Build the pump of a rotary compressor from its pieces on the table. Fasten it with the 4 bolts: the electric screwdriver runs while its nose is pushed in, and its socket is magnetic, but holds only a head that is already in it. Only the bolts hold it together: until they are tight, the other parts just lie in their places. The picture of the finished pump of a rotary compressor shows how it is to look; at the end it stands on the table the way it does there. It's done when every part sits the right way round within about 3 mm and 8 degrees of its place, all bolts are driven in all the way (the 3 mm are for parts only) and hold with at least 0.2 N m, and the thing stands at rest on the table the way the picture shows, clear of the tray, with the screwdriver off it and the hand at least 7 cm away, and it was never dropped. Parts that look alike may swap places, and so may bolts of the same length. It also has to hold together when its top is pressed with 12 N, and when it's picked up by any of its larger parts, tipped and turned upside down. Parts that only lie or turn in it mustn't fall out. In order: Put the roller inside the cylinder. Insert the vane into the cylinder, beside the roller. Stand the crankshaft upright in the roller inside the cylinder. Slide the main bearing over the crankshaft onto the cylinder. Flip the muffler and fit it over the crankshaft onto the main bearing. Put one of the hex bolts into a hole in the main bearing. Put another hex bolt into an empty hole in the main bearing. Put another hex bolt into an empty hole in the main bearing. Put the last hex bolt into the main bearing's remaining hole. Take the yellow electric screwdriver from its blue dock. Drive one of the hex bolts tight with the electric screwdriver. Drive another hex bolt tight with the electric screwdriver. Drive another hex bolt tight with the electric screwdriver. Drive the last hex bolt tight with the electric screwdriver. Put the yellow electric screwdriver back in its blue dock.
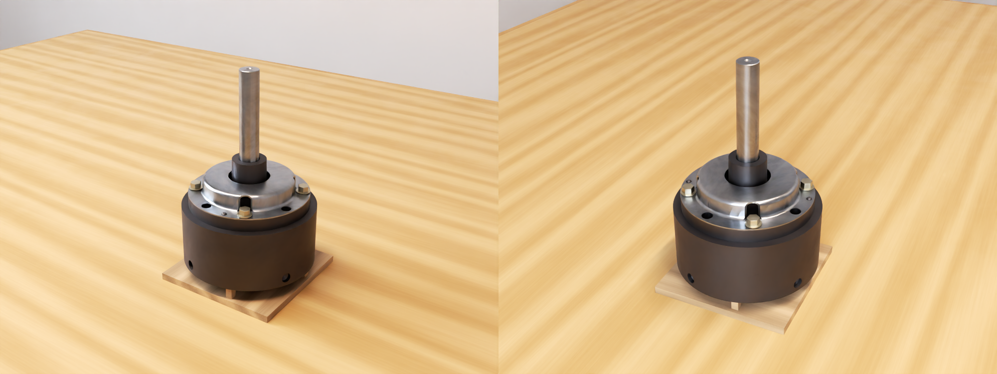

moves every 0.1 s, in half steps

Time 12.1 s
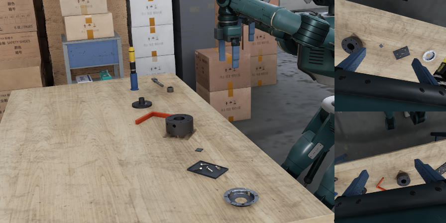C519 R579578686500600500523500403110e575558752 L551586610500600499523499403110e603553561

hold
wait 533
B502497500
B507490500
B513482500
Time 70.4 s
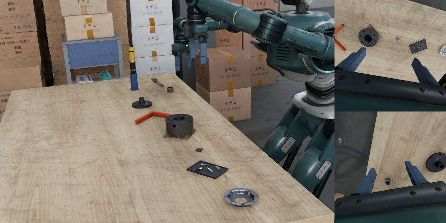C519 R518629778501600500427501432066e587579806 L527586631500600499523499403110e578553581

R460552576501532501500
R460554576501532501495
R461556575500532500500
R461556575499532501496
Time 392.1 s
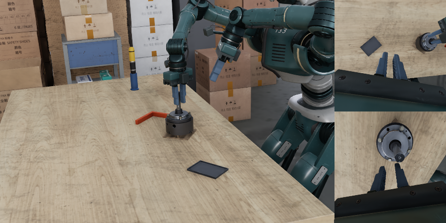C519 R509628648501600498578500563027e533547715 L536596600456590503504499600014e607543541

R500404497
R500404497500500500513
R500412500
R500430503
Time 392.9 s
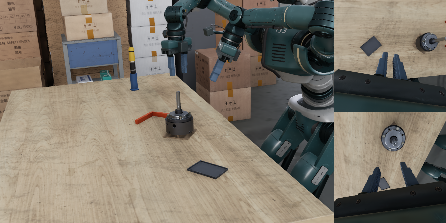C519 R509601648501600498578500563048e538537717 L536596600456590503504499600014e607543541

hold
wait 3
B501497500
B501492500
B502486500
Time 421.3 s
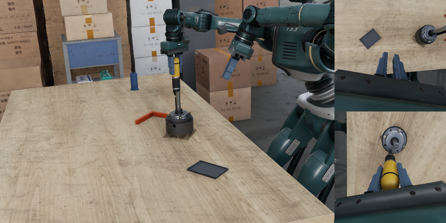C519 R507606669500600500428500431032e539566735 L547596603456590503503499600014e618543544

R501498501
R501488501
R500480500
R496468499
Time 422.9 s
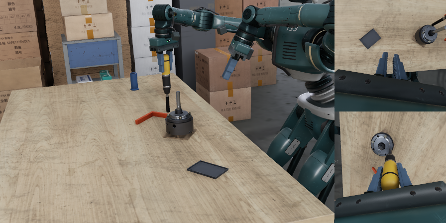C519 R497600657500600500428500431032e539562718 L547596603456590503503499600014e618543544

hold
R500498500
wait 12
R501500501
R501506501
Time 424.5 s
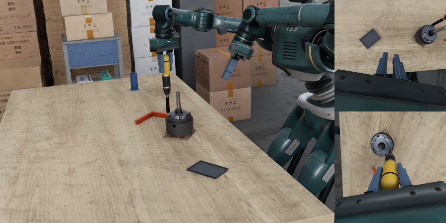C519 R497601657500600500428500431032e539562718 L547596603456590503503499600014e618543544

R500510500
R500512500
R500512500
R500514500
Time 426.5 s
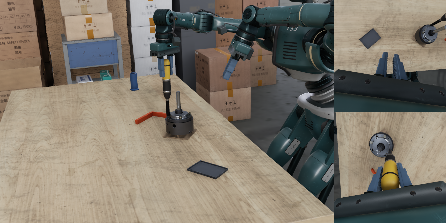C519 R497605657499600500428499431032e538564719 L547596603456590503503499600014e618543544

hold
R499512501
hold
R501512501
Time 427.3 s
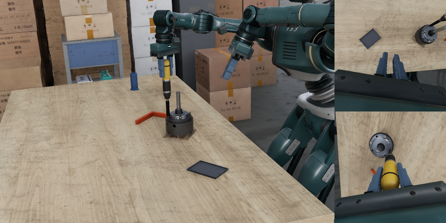C519 R497605657499600500428499431032e538565719 L547596603456590503503499600014e618543544

R500512500
hold
R500512500
hold
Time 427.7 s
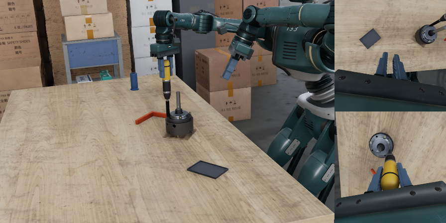C519 R497606657499600500428499431032e538565719 L547596603456590503503499600014e618543544

R500512500
R500512503
hold
R499512501
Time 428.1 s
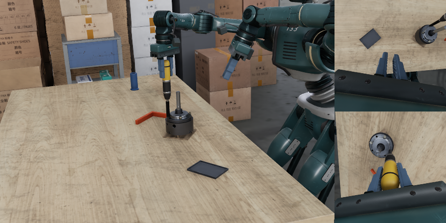C519 R497606657499600500428499431032e538565719 L547596603456590503503499600014e618543544

R500514500
hold
hold
hold
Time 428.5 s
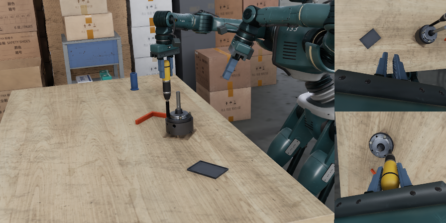C519 R497606657499600500428499431032e538565719 L547596603456590503503499600014e618543544

hold
hold
hold
Re497518500
hold
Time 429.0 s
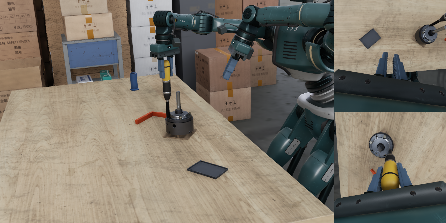C519 R497606657499600500428499431032e538566719 L547596603456590503503499600014e618542544

R499510501
R499506501
R499498501
R499490501
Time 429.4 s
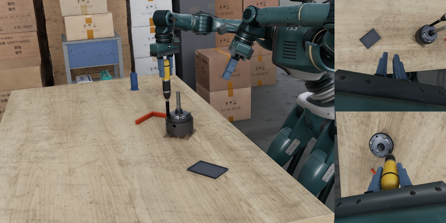C519 R497605657500600500428500431032e538566718 L547596603456590503503499600014e618542544

R500480497
R501470493
R510464484
R518474476
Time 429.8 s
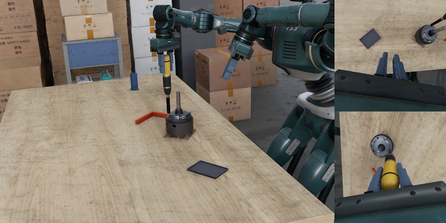C519 R498600655500600500428500431032e538563716 L547596603456590503503499600014e618542544

R527486470
R537494466
R540498472
R538500482
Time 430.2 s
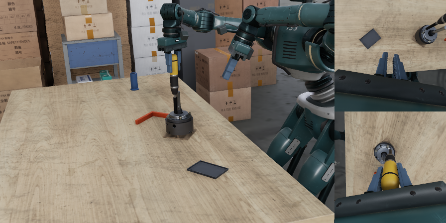C519 R506599648500600500428500431032e539562713 L547596603456590503503499600014e618542544

R528504492
R517506497
R508504497
R504504499
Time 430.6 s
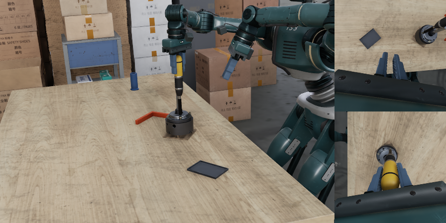C519 R509600647500600500428500431032e539563714 L547596603456590503503499600014e618542544

hold
R500502503
hold
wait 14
R500498497
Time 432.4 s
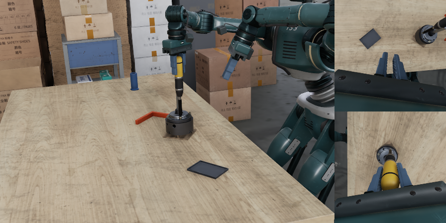C519 R509601648500600500428500431032e539564715 L547596603456590503503499600014e618542544

R499500499
R499500499
hold
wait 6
R500498500
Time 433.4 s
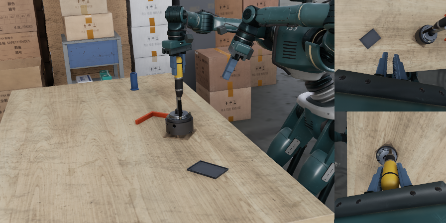C519 R509601647500600500428500431032e539564714 L547596603456590503503499600014e618542544

R500504500
R500510500
R500512500
R500512500
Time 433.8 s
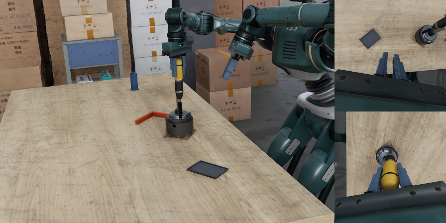C519 R509603647500600500428500431032e538565715 L547596603456590503503499600014e618542544

R500512500
R499512501
R499512501
hold
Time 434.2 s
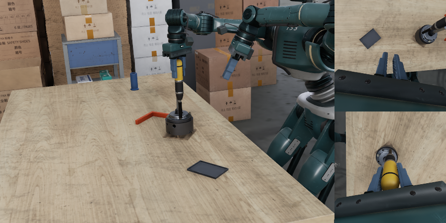C519 R509604647500600500428500431032e538565715 L547596603456590503503499600014e618542544

R499510501
R499512501
hold
hold
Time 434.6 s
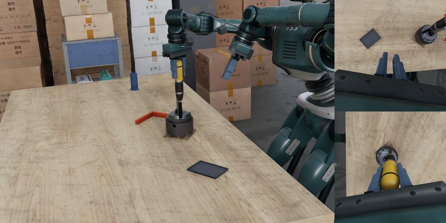C519 R509604647500600499428500431032e538566715 L547596603456590503503499600014e618542544

R499512501
hold
hold
hold
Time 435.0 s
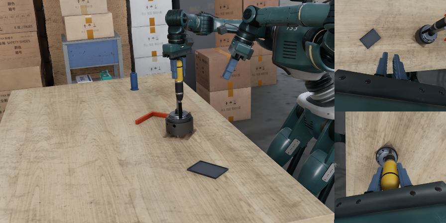C519 R509605647500600499428500431032e538566715 L547596603456590503503499600014e618542544

R497512500
hold
R500512500
hold
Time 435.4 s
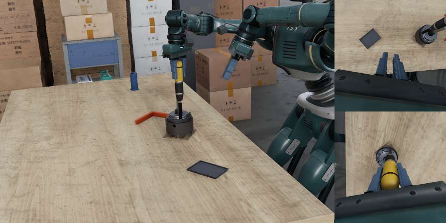C519 R509605647500600500428500431032e538566715 L547596603456590503503499600014e618542544

R499512501
hold
hold
R499512501
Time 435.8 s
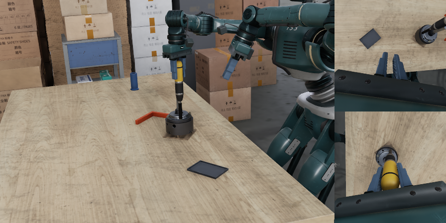C519 R509605647500600499428500431032e538566715 L547596603456590503503499600014e618542544

hold
hold
R497512500
hold
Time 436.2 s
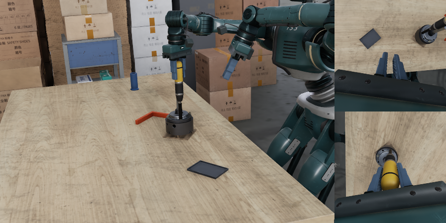C519 R509606647500600499428500431032e538566715 L547596603456590503503499600014e618542544

R500512500
R500512500
R499512501
hold
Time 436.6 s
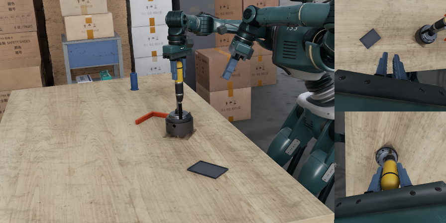C519 R509606647500600500428500431032e538566715 L547596603456590503503499600014e618542544

R499512501
hold
hold
R497512500
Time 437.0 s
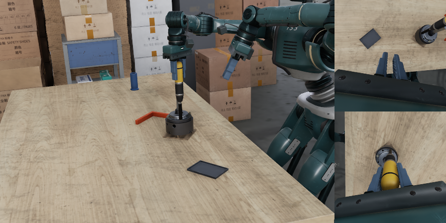C519 R509606647500600500428500430032e538567715 L547596603456590503503499600014e618542544

hold
R499514501
hold
hold
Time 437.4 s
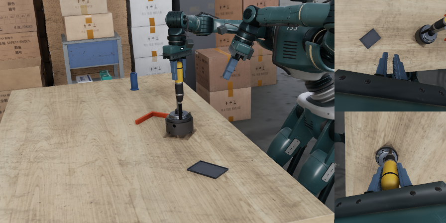C519 R509606647500600499428500431032e538567715 L547596603456590503503499600014e618542544

hold
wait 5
R499510501
R500508500
R499500501
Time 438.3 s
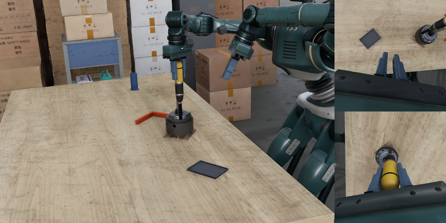C519 R509606647500600500428500431032e538567715 L547596603456590503503499600014e618542544

R499490501
R501482501
R507472504
R518466510
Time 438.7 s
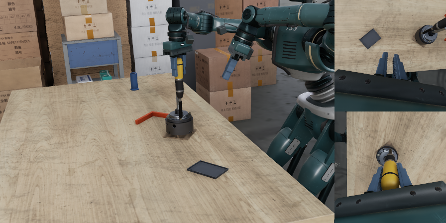C519 R510602648500600500428500431032e538565715 L547596603456590503503499600014e618542544

R528474517e503472525
R532484527
R537488540
R530496541
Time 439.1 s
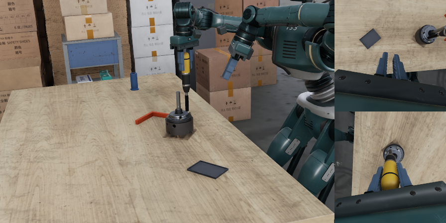C519 R517599655500600500428500431032e539561723 L547596603456590503503499600014e618542544

R517500537
R507506527
R503506517
R501506507
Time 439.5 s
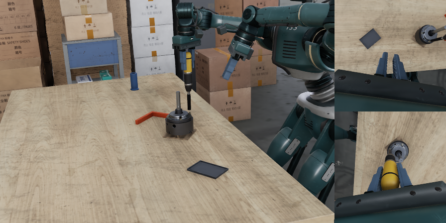C519 R519600660500600500428500431032e539562730 L547596603456590503503499600014e618542544

R500506503
R499504501
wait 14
R501498499
hold
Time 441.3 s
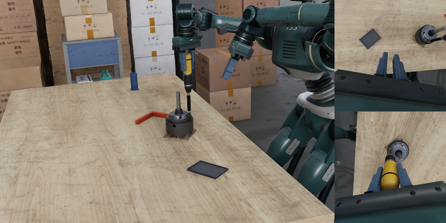C519 R518601660500600500428500431032e539563730 L547596603456590503503499600014e618542544

R501498499
R501498499
R501500499
R501500499
R501498499
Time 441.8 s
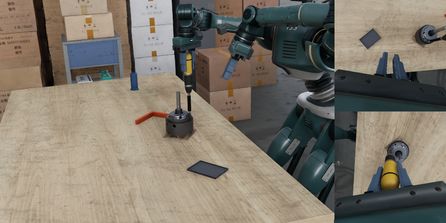C519 R519601659500600500428500431032e539563730 L547596603456590503503499600014e618542544

hold
hold
R500498500
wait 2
R500500500
R500506500
R500510500
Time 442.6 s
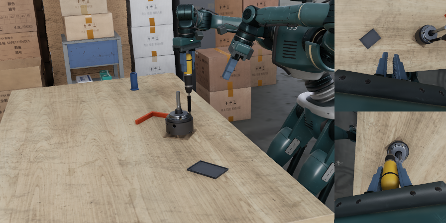C519 R519602659500600500428500431032e539563730 L547596603456590503503499600014e618542544

R500512500
R500512500
R500512500
R500510500
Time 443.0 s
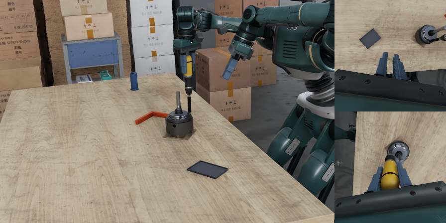C519 R519603659500600500428500431032e539564730 L547596603456590503503499600014e618542544

R500510500
hold
R500508500
R500508500
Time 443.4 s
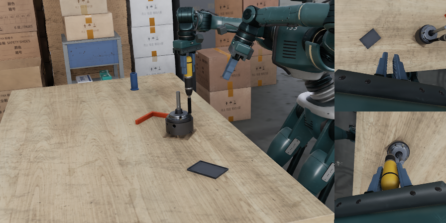C519 R519604659500600500428500431032e539564730 L547596603456590503503499600014e618542544

R499510499
hold
R500510500
hold
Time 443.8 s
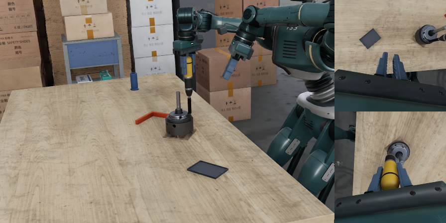C519 R519604659500600500428500431032e539565730 L547596603456590503503499600014e618542544

hold
R499510499
hold
R499510499
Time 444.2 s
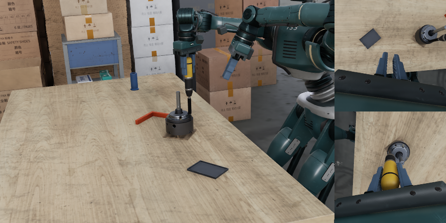C519 R519605659500600500428500431032e539565730 L547596603456590503503499600014e618542544

R500510500
hold
R500512500
hold
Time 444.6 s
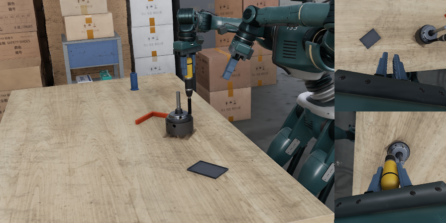C519 R519605659500600500428500431032e539565730 L547596603456590503503499600014e618542544

hold
R497510500
hold
R499512499
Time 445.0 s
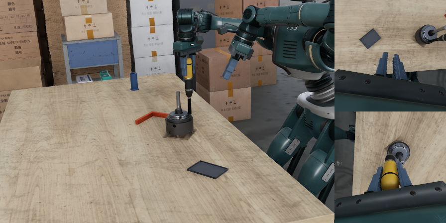C519 R519605659500600500428500431032e538565730 L547596603456590503503499600014e618542544

hold
R500510500
hold
R500510500
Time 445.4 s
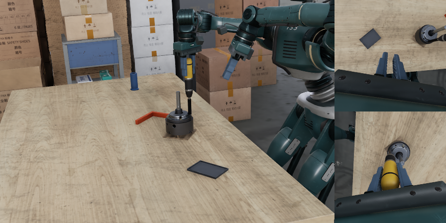C519 R519606659500600500428500431032e538565730 L547596603456590503503499600014e618542544

R499512499
hold
hold
hold
